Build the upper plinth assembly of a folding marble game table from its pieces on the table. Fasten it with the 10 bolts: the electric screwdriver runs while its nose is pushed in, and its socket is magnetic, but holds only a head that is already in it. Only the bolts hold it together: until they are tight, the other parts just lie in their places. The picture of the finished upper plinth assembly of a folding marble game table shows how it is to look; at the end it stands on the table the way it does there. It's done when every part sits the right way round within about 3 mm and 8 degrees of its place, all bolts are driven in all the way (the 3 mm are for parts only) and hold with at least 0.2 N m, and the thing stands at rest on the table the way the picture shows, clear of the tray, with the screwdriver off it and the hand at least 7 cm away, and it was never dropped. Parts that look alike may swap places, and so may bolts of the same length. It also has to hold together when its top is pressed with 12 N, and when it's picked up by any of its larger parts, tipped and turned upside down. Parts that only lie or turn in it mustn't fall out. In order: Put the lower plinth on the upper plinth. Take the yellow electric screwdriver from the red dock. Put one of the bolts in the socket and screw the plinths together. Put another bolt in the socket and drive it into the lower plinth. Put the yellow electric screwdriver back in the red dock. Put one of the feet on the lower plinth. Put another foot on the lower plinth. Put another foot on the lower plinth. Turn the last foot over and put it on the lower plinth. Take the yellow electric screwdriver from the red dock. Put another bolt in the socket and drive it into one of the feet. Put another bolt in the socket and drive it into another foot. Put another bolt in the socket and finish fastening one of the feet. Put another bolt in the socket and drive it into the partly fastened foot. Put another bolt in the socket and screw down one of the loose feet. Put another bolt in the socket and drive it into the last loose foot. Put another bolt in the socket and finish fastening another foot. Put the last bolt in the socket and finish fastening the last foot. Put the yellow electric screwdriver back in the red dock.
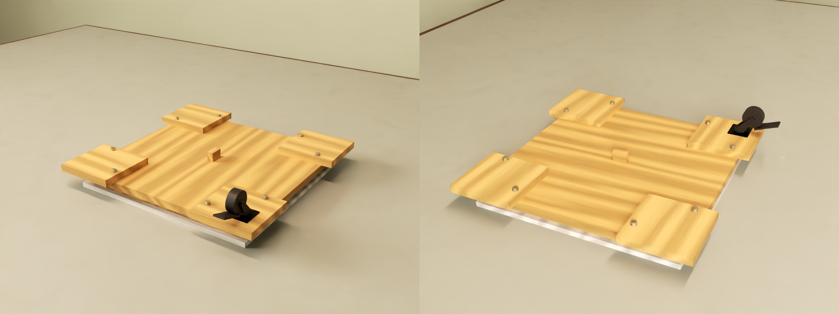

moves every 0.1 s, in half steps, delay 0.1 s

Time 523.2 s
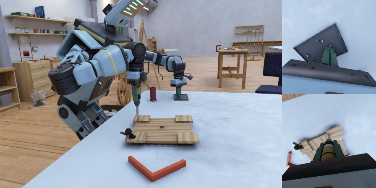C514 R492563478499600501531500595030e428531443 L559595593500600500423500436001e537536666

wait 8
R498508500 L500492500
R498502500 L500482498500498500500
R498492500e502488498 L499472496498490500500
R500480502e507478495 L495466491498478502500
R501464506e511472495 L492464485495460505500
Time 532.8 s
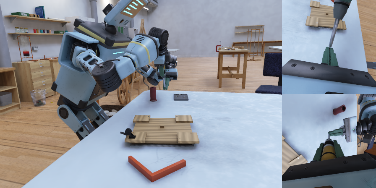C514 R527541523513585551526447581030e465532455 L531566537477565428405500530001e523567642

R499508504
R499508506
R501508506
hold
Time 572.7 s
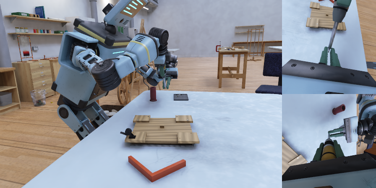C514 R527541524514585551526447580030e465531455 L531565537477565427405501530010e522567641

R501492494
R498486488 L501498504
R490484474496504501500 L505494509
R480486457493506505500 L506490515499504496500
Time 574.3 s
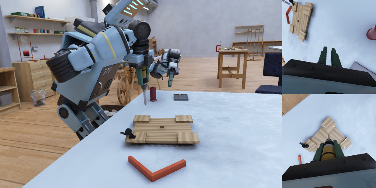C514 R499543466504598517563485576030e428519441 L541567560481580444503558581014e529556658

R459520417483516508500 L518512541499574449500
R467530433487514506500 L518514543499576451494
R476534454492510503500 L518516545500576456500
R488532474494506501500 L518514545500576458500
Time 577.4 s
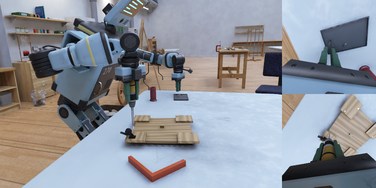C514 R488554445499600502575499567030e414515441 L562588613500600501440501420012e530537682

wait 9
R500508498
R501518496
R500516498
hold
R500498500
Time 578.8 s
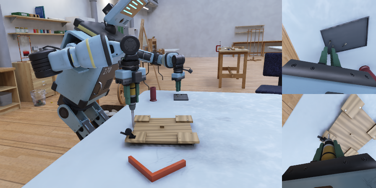C514 R489557444499600502575499567030e413516441 L562588613500600501440501420012e530537682

hold
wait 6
R500500500
R500502500
hold
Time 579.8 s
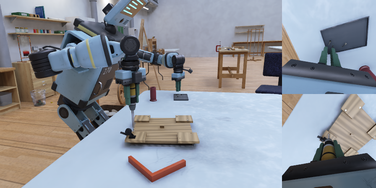C514 R489557444499600502575499567030e413516441 L562588613500600501440501420012e530537682

R498502500
R500502500
R500502502
R500502502
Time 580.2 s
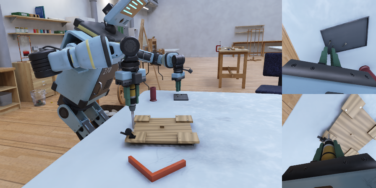C514 R489558444499600502575499567030e413516441 L562588613500600501440501420012e530537682

hold
R500500500
R500502500
hold
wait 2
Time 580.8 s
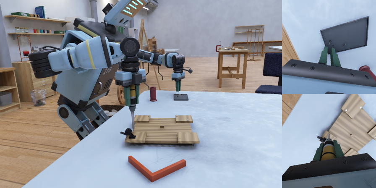C514 R489558444499600502575499566030e413516441 L562588613500600501440501420012e530537682

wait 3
Re502514500
Le500496502
Re502506500
hold
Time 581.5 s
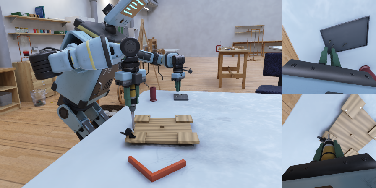C514 R489558444499600502575499566030e413517441 L562588613500600501440501420012e530537683

hold
R500502500
hold
R500506500
hold
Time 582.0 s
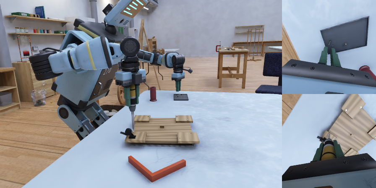C514 R489558444499600502575499567030e414517441 L562588613500600501440501420012e530537683

R500506500
hold
R498506498
R497506495
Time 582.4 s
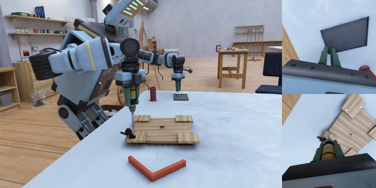C514 R489559444499600502575499567030e413517441 L562588613500600501440501420012e530537683

R497508495
R500506498
hold
R502500500
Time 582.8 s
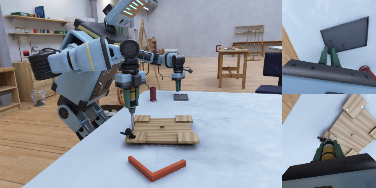C514 R488560444499600503575499567030e413517441 L562588613500600501440501420012e530537683

R502506500
R502508502
R502510502
R501510504
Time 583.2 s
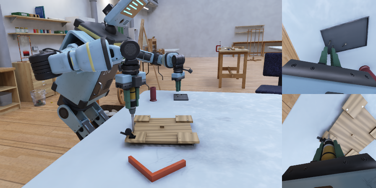C514 R488561444499600502575500566030e413518441 L562588613500600501440501420012e530537683

R500508502
R498506502
R498508502
R498508502
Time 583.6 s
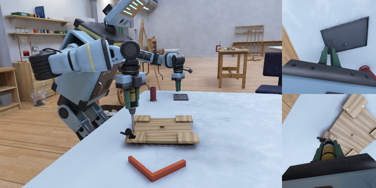C514 R488561444499600501575500566030e413518441 L562588613500600501440501420012e530537683

R498508500
R498508498
hold
R500508500
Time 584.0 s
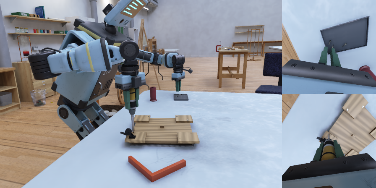C514 R488561444500600502575499567030e412517441 L562588613500600501440501420012e530537683

hold
hold
R500508500
hold
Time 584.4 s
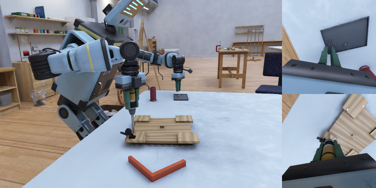C514 R488561444499600502575499566030e412517441 L562588613500600501440501420012e530537683

hold
hold
Re506530503
hold
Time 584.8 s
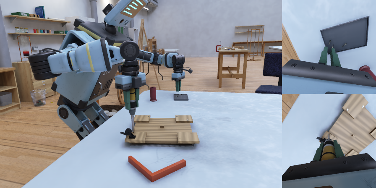C514 R488562444499600502575499567030e413517441 L562588613500600501440501420012e530537683

R500510500
hold
hold
hold
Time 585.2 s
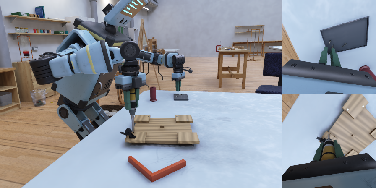C514 R488562444499600502575500567030e413521441 L562588613500600501440501420012e530537682

R500508500
hold
hold
hold
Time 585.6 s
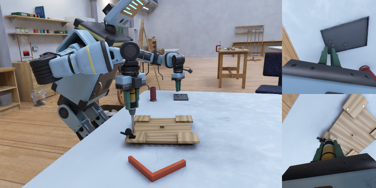C514 R488562444499600502575500567030e413521441 L562588613500600501440501420012e530537682

R500508500
hold
hold
R500508500
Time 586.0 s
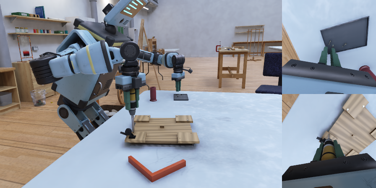C514 R488562444499600502575500567030e413521441 L562588613500600501440501420012e530537683

hold
hold
hold
R500508500
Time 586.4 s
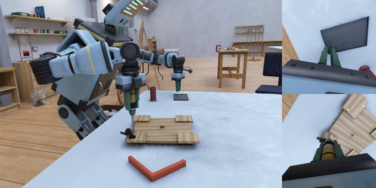C514 R488562444499600502575499567030e413521441 L562588613500600501440501420012e530537683

hold
hold
hold
R500508500
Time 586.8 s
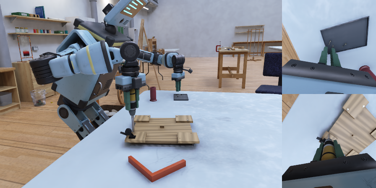C514 R488562444499600502575499567030e413521441 L562588613500600501440501420012e530537683

hold
hold
R500508500
hold
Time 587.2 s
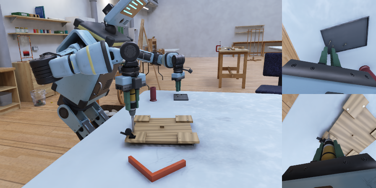C514 R488562444499600502575499567030e413521441 L562588613500600501440501420012e530537683

hold
R500508500
hold
hold
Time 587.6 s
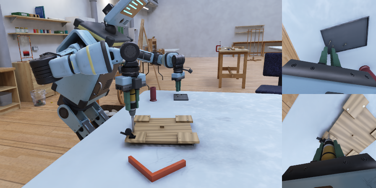C514 R488563444499600502575499567030e413521441 L562588613500600501440501420012e530537683

R500508500
hold
hold
R500508500
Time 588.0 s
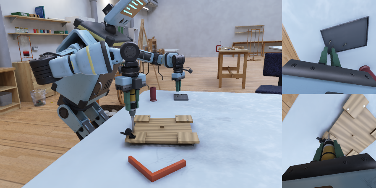C514 R488563444499600502575499567030e413521441 L562588613500600501440501420012e530537683

hold
hold
R500508500
hold
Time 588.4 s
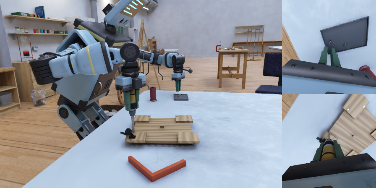C514 R488563444499600502574499567030e413521441 L562588613500600501440501420012e530537683

hold
R500510500
hold
R500508500
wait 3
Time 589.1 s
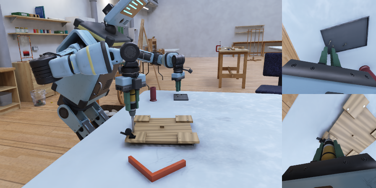C514 R488563444499600502575499567030e413521441 L562588613500600501440501420012e530537683

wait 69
L500500498500494500500
L502500498500486500500
L502500498500470500500
L501498496500456500497
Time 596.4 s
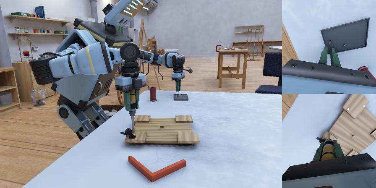C514 R488563444499600502575499567030e413521441 L562588613500600501444501417012e530537682

L501496496500442500506
L501496496500432500500
L501496496500428500500
L501496496500428500500
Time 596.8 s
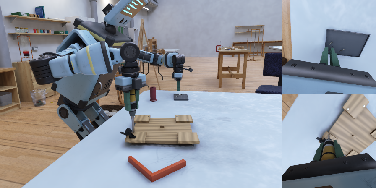C514 R488563444499600502575499567030e413521441 L562587612501600500482500402008e530539682

L501494494500426500500
L501496494500426500500e501502494
L503496494500426500500
L503496496500426500500
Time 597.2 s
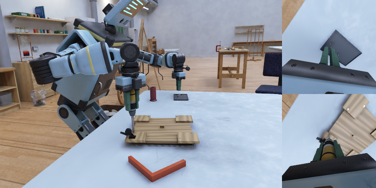C514 R488563444499600502575499567030e413521441 L562586611501600500535500406008e530540680

R500510500 L501496496500426500500
L501494494500428500500
L501496494500428500500
L501496494500426500500
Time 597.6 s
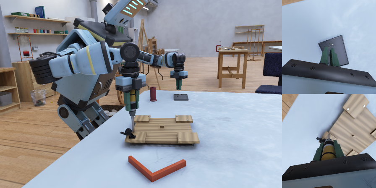C514 R488563444499600502575499567030e413521441 L563585611501600500579499439008e529542679

L501494494500426500500
L501494494500426500500
L501496494500426502500e505496495
L503496494500426502500e508484499
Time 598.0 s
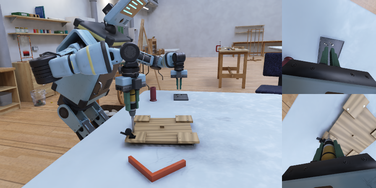C514 R488563444499600502575499567030e413521441 L563584609501600500599499489008e529544677

L503494494500426500500
L501496494500428500500
L499502494500432500500
L501506496500436500500e504492501
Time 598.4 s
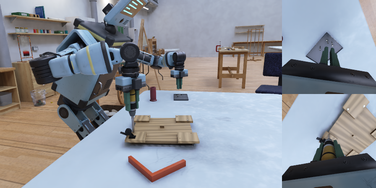C514 R488563444499600502575499567030e413521441 L563583608501600500590499543008e530543676

L501514496500450500500
L502518498500464500500
L500522498500480500500
L500520498500492500500
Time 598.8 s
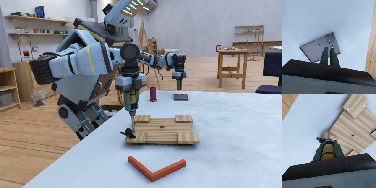C514 R488563444499600502575499567030e413521441 L563586608501600500568499573008e530543676

L498514498
L500506498
L500502498500500500500
hold
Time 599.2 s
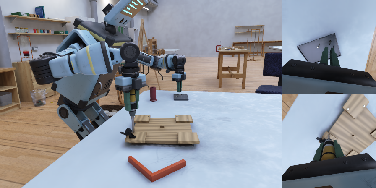C514 R488563444499600502575499567030e413521441 L563588607501600500565499576008e530545676

L500500500
hold
hold
hold
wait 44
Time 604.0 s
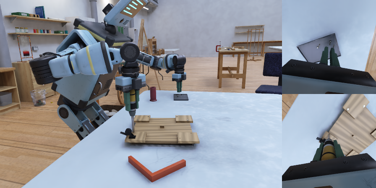C514 R488563444499600502575499567030e413521441 L563588608501600500565499576008e530545676

hold
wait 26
L500502500
L496506501e499494504
L493512505502502500500
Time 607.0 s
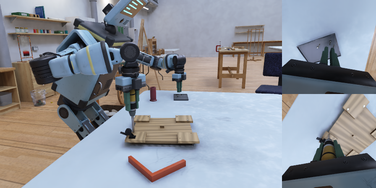C514 R488563444499600502575499567030e413521441 L563589608501600500565499576008e530545676

L491516507502504500500
L489520507
L493516503500502500500
L498510502
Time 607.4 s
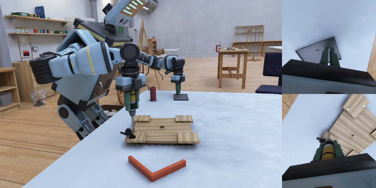C514 R488563444499600502575499567030e413521441 L561592609500600501567499575008e528545678

L500506500
hold
hold
hold
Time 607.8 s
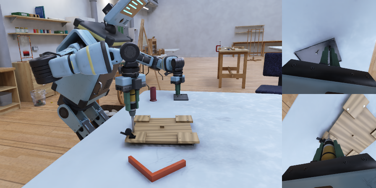C514 R488563444499600502575499567030e413521441 L561593609501600501567499574008e528546678

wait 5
L500504500
L500508500
L500512500
L502512500
L502510500
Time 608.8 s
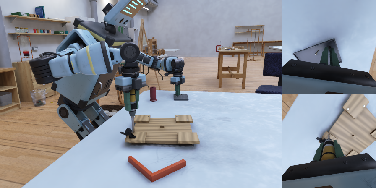C514 R488563444499600502575499567030e413521441 L561595609500600501567499574008e528546678

L500500500
hold
hold
hold
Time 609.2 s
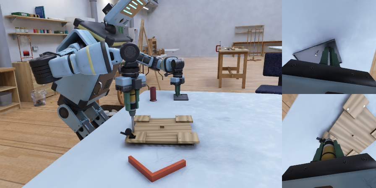C514 R488563444499600502575499567030e413521441 L560595609500600501567499574008e528546678

L502500498
hold
L502500498500500500492
hold
hold
